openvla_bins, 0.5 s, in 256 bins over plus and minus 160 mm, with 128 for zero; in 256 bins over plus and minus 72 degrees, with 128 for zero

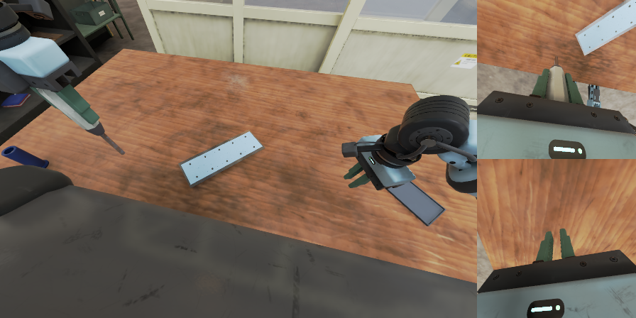R 307 57 429, 0 53 85, -15 -84 52, 15. L -302 -85 305, 0 53 85, 97 20 -12, 30. Base. Camera 1267, 0 -53 -85

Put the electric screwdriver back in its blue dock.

128 128 128 128 128 128 35 128 128 128 128 128 128 34 123 178 128
